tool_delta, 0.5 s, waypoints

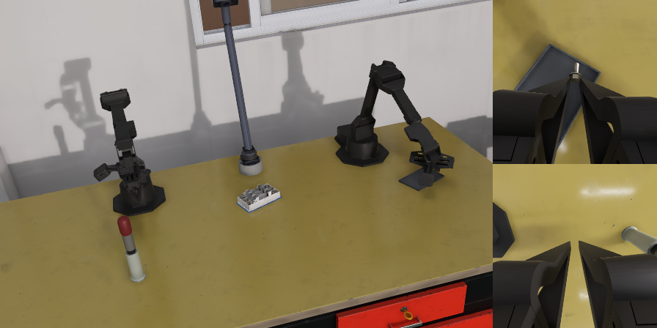R -453 906 1457, 0 100 0, 27 0 -96, 9. L 597 1050 1709, 27 78 56, 89 1 -45, 10. Camera 1095, -5 49 87, 99 10 0

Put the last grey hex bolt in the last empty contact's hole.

R500500500 L400419412496472562490
